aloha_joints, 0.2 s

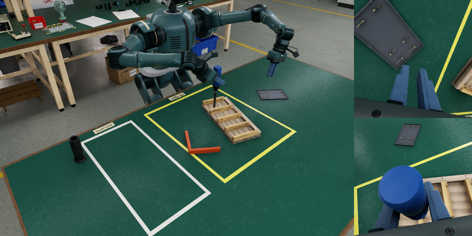R joints 100 53 -95 96 -49 53 -48, 510 -113 955, 13 76 -63, 98 -18 0, 35. L joints 107 44 -109 77 -62 77 30, 549 233 886, 1 -29 -96, 3 -96 29, 14. Torso joints 264. Base. Camera 1223 -915 1535, -63 49 -60, 62 78 -1
[1.866, 0.762, -1.906, 1.341, -1.080, 1.344, 0.523, 0.13, 1.741, 0.921, -1.653, 1.682, -0.852, 0.934, -0.829, 0.32, 0.264, 0.000, 0.000, 0.000]

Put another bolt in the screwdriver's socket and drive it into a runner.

[1.828, 0.707, -1.944, 1.363, -1.234, 1.349, 0.271, 0.13, 1.744, 0.919, -1.656, 1.684, -0.860, 0.930, -0.827, 0.01, 0.265, 0.000, 0.000, 0.000]
